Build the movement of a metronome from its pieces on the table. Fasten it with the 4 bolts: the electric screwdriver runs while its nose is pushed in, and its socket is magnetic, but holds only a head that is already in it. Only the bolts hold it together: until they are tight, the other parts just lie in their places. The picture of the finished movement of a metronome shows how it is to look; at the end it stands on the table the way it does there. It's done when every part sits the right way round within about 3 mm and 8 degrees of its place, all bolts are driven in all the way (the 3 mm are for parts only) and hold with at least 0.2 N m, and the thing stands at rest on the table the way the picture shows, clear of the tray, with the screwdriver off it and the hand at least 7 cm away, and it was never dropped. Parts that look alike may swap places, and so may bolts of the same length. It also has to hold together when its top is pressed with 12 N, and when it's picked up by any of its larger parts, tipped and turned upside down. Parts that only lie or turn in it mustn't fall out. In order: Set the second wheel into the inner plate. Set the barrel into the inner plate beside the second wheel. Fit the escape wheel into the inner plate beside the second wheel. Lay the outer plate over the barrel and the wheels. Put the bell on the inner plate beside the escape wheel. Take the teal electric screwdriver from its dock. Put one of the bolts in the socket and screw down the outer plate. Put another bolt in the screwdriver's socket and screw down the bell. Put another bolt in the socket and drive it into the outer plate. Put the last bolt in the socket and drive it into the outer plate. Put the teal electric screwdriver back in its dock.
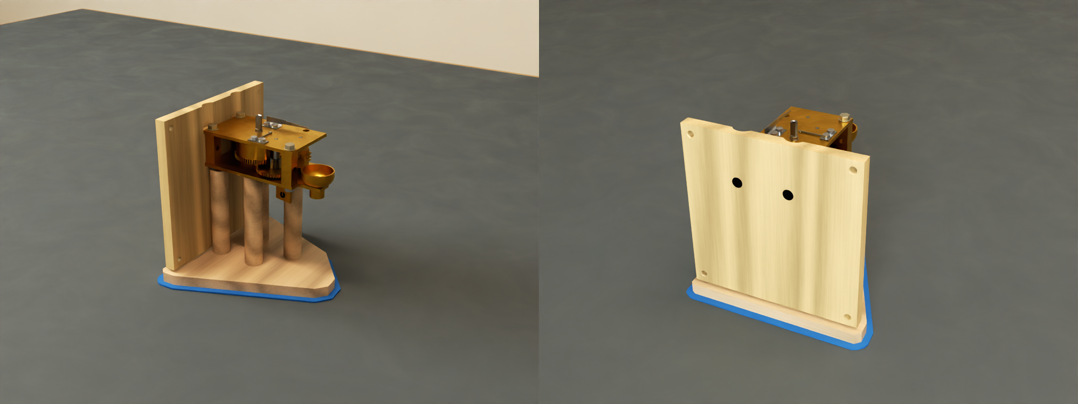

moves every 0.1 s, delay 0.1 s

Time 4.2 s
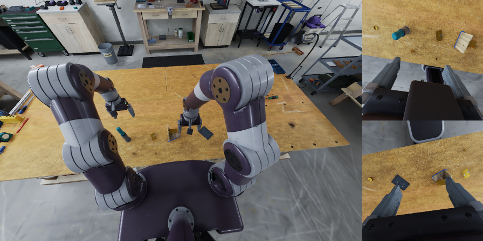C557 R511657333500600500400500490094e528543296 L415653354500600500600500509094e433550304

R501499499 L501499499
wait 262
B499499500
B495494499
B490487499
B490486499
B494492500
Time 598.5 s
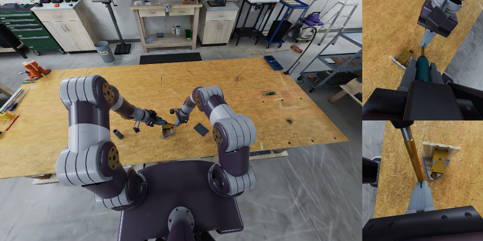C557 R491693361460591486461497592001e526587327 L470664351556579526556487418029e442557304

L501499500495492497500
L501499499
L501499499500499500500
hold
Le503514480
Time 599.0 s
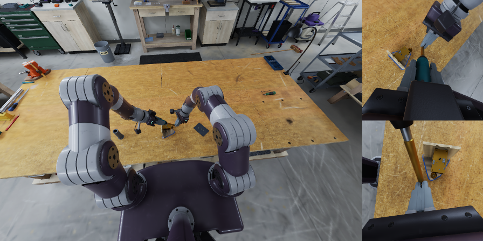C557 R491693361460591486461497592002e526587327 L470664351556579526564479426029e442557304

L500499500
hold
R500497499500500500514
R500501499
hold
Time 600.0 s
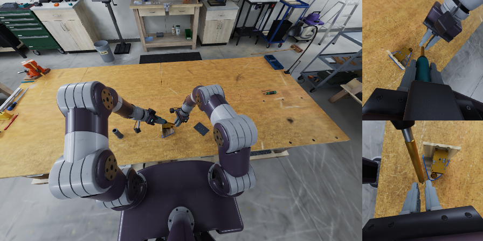C557 R491691361460591486461497592016e526585326 L470662352556579526564479426029e443558299

R511507504
R512507504
R511507503
R507504502
R504501500
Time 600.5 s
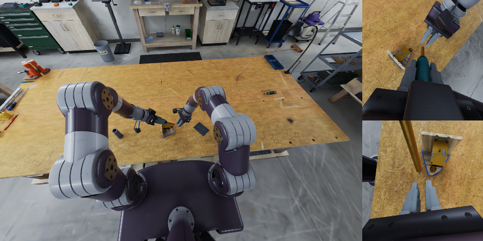C557 R496694363460591486461497592016e529588328 L470662352556579526564479426029e443558299

hold
R500499499
hold
hold
hold
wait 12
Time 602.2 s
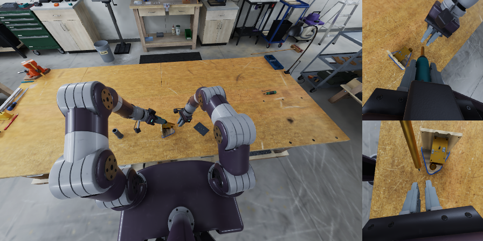C557 R497695363460591486461497592016e529589328 L470662352556579526564479426029e443558299

hold
hold
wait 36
R501499498501498500500 L501498499499500500500
R501499496503497499500 L501498501498499501500
R499497491508493498500 L503498503495496504500
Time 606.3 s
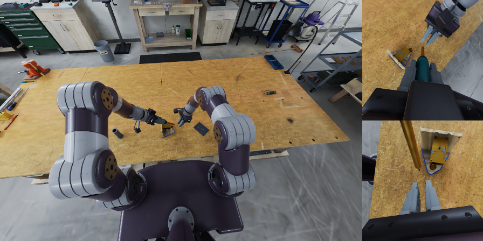C557 R497695363461591486461497592016e529589328 L470662352556579526564479426029e443558299

R497496486515488497484 L506499505491494507500
R493495479521481495500 L509499507487491510500
R489494472526476492500 L511499512485488513500
R485494469529473491500 L513499515485485516500
R482494470530471490500 L515499517486483518500
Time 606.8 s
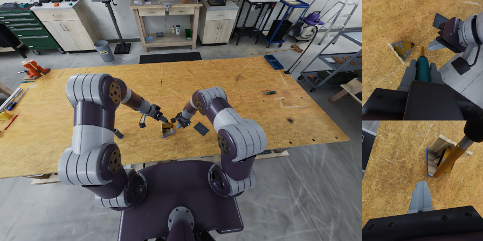C557 R494693355469595505437476574000e525580316 L473662355540590516576477439029e449555304

R476496475530470489500 L514500517487483518500
R470497479530469488500 L511501517490483517500
R466498487530471487500e474504478 L507504514493486515500
R464497497530474487500 L504507510496489512500e516516513
R464498508529477487500e461510500 L501510506498493507500
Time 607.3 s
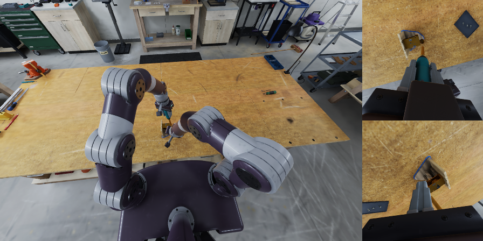C557 R480693345477588541406469514000e516581295 L479664364507600502594494467029e462560314

R469501517528481486500 L499513501499497503500
R475501523525486488500 L500507499
R482507522520490489500 L500506497
R488509519513494493500 L501501498
R493512514507497497500
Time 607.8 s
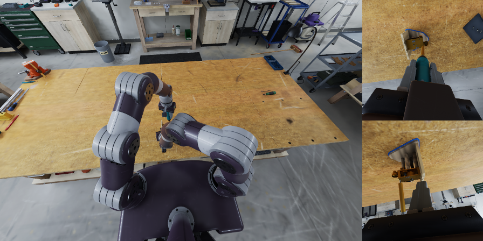C557 R466694353478568570403495474000e500591296 L479670365500600500596500473029e466565317

R497511508
R499508504
R499504502
R500501500500500500500
hold
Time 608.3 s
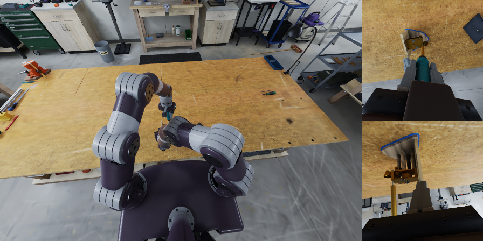C557 R463699357478564573404500471000e497598298 L479671365500600500596500473029e466565317

hold
hold
hold
hold
hold
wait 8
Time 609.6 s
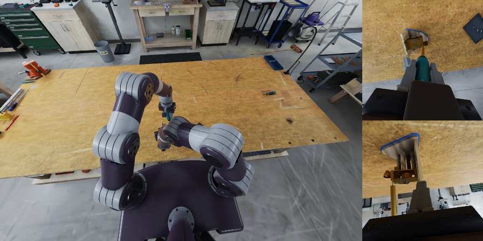C557 R463699357478564573404500471000e497598299 L479671365500600500596500473029e466565317

hold
hold
hold
hold
hold
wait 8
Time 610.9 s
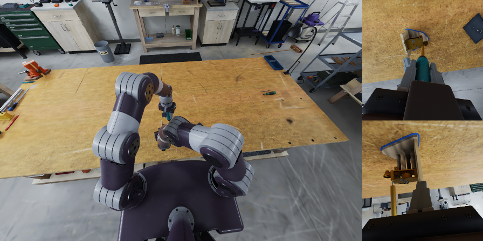C557 R463699357478564573404500471000e497598299 L479671365500600500596500473029e466565317

hold
hold
hold
hold
hold
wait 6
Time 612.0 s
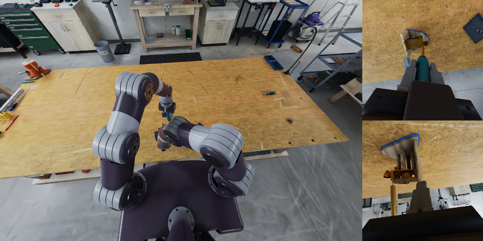C557 R463699357478564573404500471000e497598299 L479671365500600500596500473029e466565317

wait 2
L500500499
L500501499
L501501498
hold
R501499499 L501499499
L501500499
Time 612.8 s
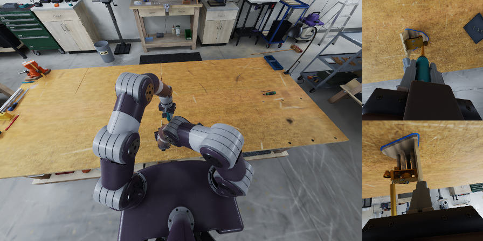C557 R463699357478564573404500471000e497598299 L479672365500600500596500473029e466566317

hold
L501500499
L501501499
L501501499
L500500499
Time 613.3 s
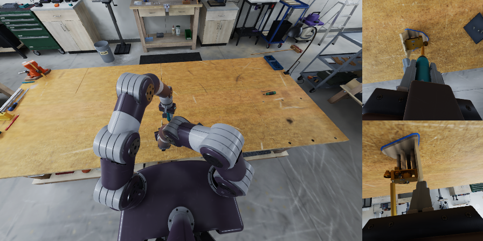C557 R463699357478564573404500471000e497598299 L480673365500600500596500473029e466566317

L500500499
hold
L500501498
L500498499
hold
hold
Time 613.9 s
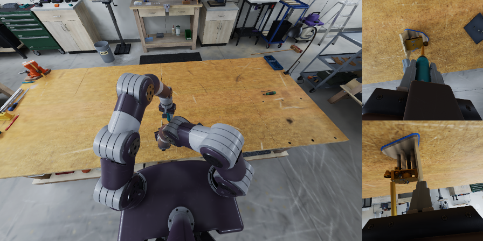C557 R463699357478564573404500471000e497598299 L479673365500600500596500473029e466566318

hold
hold
hold
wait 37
R500500499 L500500498
R500502499 L500503498
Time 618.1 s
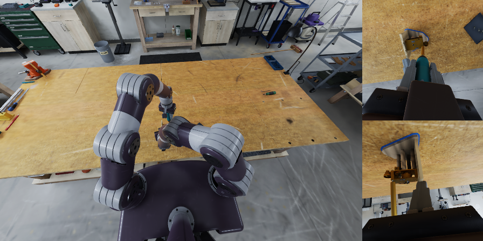C557 R463699357478564573404500471000e497598299 L479673365500600500596500473029e466566317

R501504499 L500505499
R501505499 L500505499
R501505500
R501506500
L500504499
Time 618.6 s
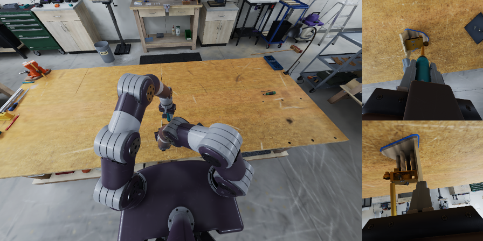C557 R463700358478564574404500471000e496600300 L479674366500600500596500473029e466567319

hold
R502505498 L500504499
L500504499499500500500
L500504499
L500504499
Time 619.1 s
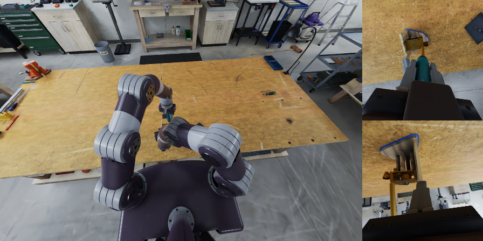C557 R462700358477563574404500471000e496600300 L479674366500600500596500473029e466567319

L500504499
hold
hold
L500504499
hold
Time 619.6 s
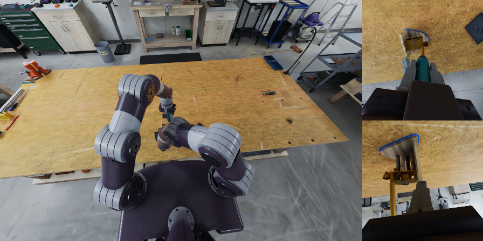C557 R462700358477563574404500471000e496600300 L479674366500600500596500473029e466568319

L500504499
hold
L500504499
hold
L500505499
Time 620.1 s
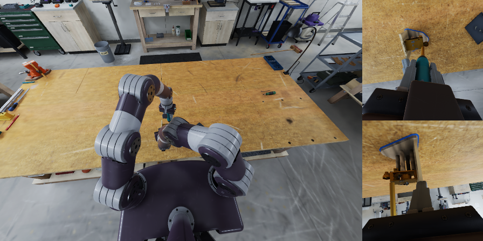C557 R462700358477563574404500471000e496600300 L479675366500600500596500473029e466568319

hold
R502506499
hold
R502505499
hold
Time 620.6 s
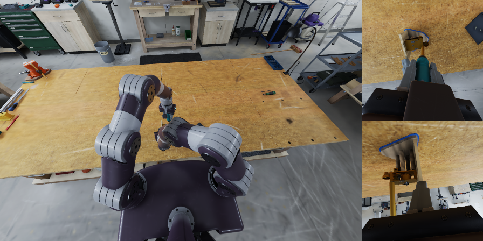C557 R462700358477563574404500471000e496600300 L479675366500600500596500473029e466568320

hold
L500504498
hold
L500504499
R503506499 L500504499
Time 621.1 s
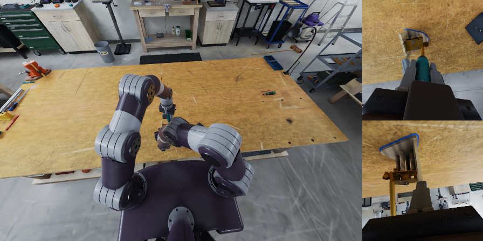C557 R462700358477563574404500471000e496600300 L479675366500600500596500473029e466568319

hold
L500505499
R502505499
hold
hold
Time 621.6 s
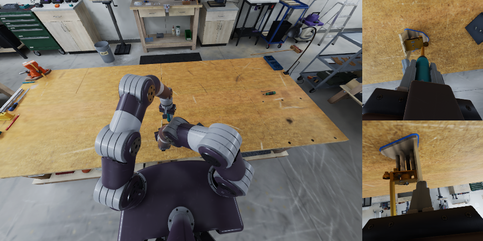C557 R463700358477563574404500471000e496600300 L479675366500600500596500473030e466568320

hold
hold
Re482495513 Le499506498
hold
L500504499
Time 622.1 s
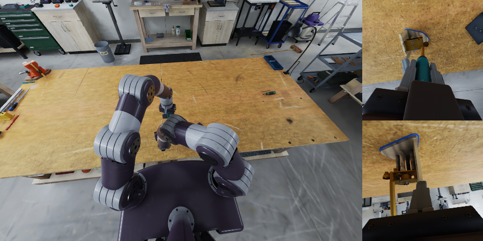C557 R462699358477563574404499471000e494598302 L479674366499600500596500473030e466568319

R502505499 L500501499
L501497499
L500494499
L500491498
L501484498
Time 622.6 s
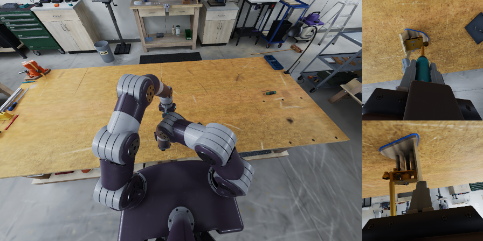C557 R462699358477563574404499471000e492597302 L479673366500600500596500473030e466567318

L502480498
R503502498 L502480499
R503498498 L503480500
R503491497 L503484501
R503485495 L504489500
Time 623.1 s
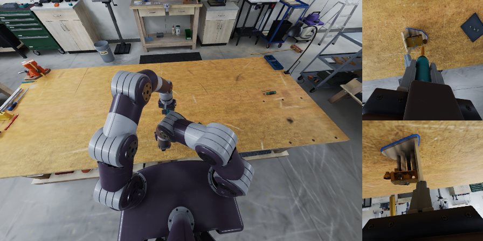C557 R463698357478564573404500471000e492596302 L480663365500600499596500473030e466562314

R502489495
R501495497
hold
hold
hold
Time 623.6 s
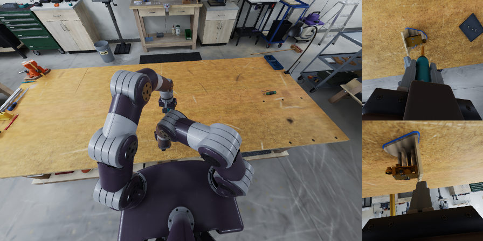C557 R464695356478564573404500471000e493592301 L481662365500600499596500473030e466561313

hold
hold
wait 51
L500498499
R501497498 L496497497500499500500
R502495496 L490496495
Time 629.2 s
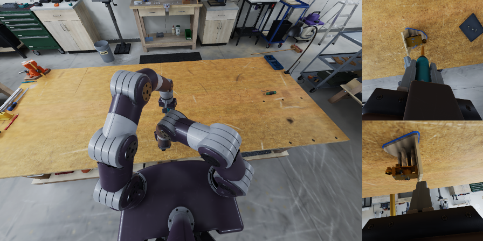C557 R464695356478564573404500471000e493592301 L481662365500600499596500473030e466561313

R506493495500500502500 L481495491500498500500
R511492495501499504514 L472494486500497500500
R522493500503498507510 L463491484500496500500
R532495507504497510500 L456488483500495501500
R538499516506497513500 L453488482500494501500
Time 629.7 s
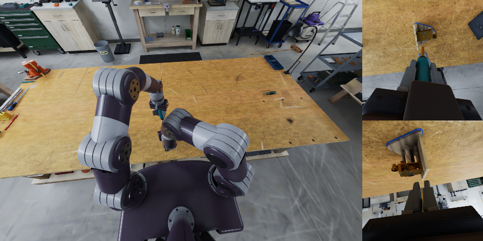C557 R470692355472561574405494469010e497589301 L467659360501600500597499478030e459556309

R542502523507498514500 L452490481500493501500
R545505524504500510500 L453492481500493501500
R549506521500503503500 L453493479499492501500
R553509515492505494500 L454492480499491501500
R557512511485507487500 L454491481500491501500
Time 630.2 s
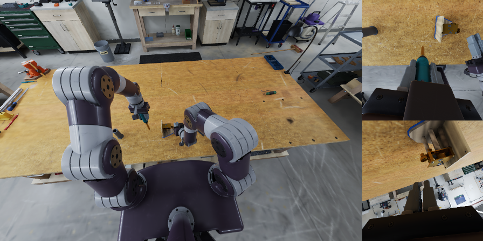C557 R493694365464553577407481469010e516595313 L442655350501600500600499491030e447550301

R557514510479508484500 L453491481500491501500
R555516510476507484500 L453490481500491501500
R552521511473506485500 L457491482500491501500
R549525511472504486500 L464493484500493501500
R540524509475503490500 L476495489499495501500
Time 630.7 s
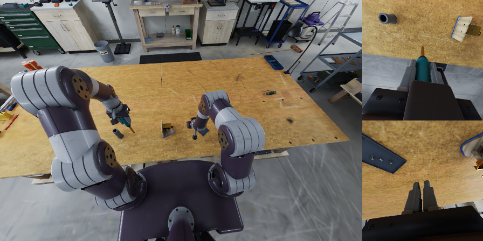C557 R521704372488585551402497483010e531588322 L419651342500600501600500506030e437546294

R532522508477502493500e513512527 L486496494
R528521507479501494500e511513536 L493497496500498500500e496500500
R527525507480500496500 L496498497500499500500
R529530506479500497500
R523526504484500499500
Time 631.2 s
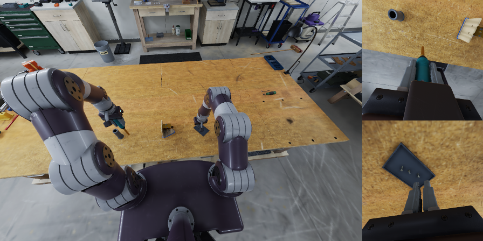C557 R537718375499599515401501485010e539596336 L413651339500600500599500510030e433546292

R518522500489500499500
R509514499495500499500
R504507499
R500503499
R500501499500500500500
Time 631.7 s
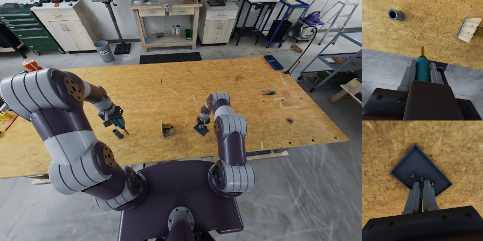C557 R543727376500600500401500485010e543609341 L413651339500600500599500510030e433546292

hold
hold
hold
hold
hold
hold
R500499499
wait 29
R501501499501502500500
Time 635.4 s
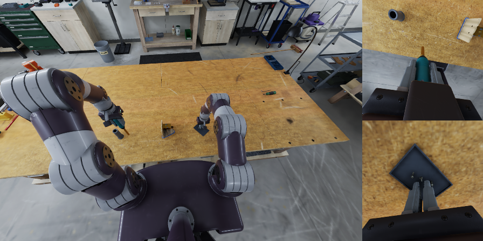C557 R543727376500600500401500485010e543609341 L413651339500600500599500510030e433546292

R501503499501503500500
R501504498
R501503499
R501502499
R500502499
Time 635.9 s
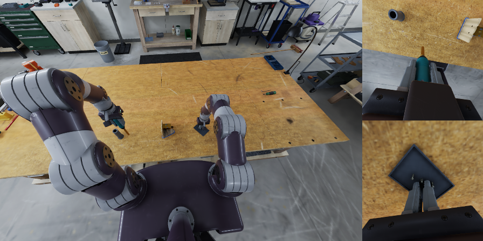C557 R544729376500600500401500487010e544611341 L413651339500600500599500510030e433546292

hold
R500501499
R501501499
R501501498
R501499499
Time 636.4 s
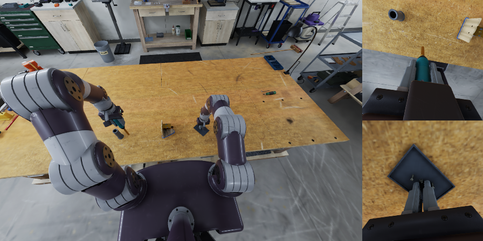C557 R544729376500600501401500487010e544611341 L413651339500600500599500510030e433546293

hold
hold
R500499499
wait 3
R500499499500500500497
hold
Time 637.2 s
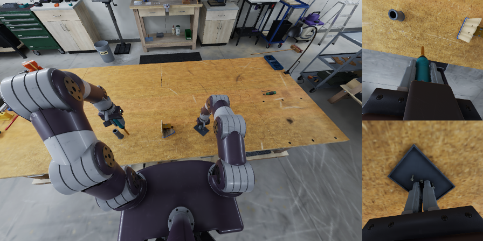C557 R544729376500600500401500487010e544611341 L413651339500600500599500510030e433546292

R501499499500500500497
hold
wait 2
R500499499
R500497499
R500495499
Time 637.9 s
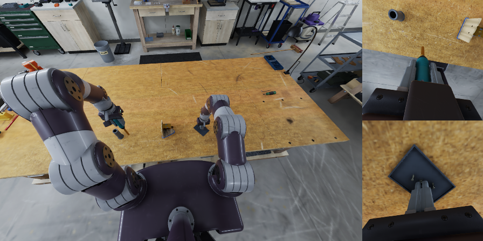C557 R544729376500600500401500487002e544611341 L413651339500600500599500510030e433546292

R500492499
R501490498
R501487498
R500487499
R500491499
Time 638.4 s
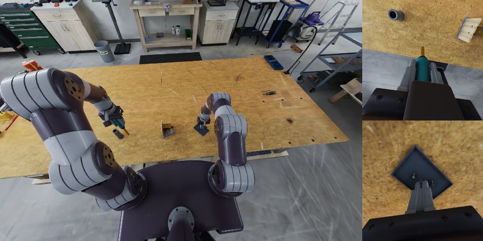C557 R544725375500600500401500487002e544607340 L413651339500600500599500510030e433546292

R500496499
hold
hold
hold
hold
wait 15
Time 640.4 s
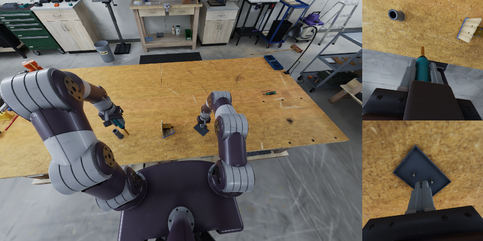C557 R544723376500600500401500487002e544605340 L413651339500600500599500510030e433546292

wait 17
R499498499500501501500 L502499499501501500500
R496496498501503501500 L506499500502503499500
R491492497501507503500 L512500501503507498500
R483488495502513506500 L519500502505511496500
R475484493502519509500 L526501504508516495500
R468483490501524512500 L531502505510520493500
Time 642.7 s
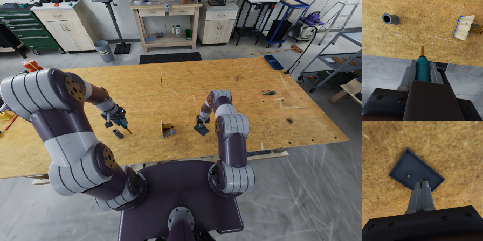C557 R540720375496600502400496498002e543602339 L417652340503600504600497501030e435546291

R465481489500527515500 L535502506512522492500
R463479488498528516500 L537501507512523492500
R464478488496528517500 L537501507512523492500
R463478487493528518500 L539502507512523492500
R463478487490527518500 L540503506512523491500
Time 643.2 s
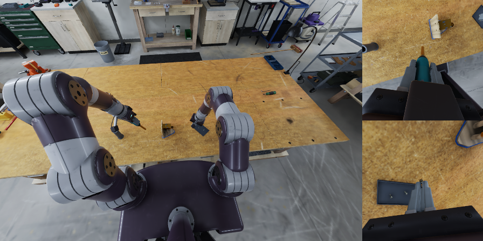C557 R522711370475596508414474543002e539593334 L435654344520596519592488462029e438546289

R462477487488526518500 L540504506513523491500
R461477487486525518500 L538504506513522491500
R461478487484524518500 L537504505513521491500
R464479488483522516500 L535504504512519492500
R468481489482519514500 L532506504510517493500
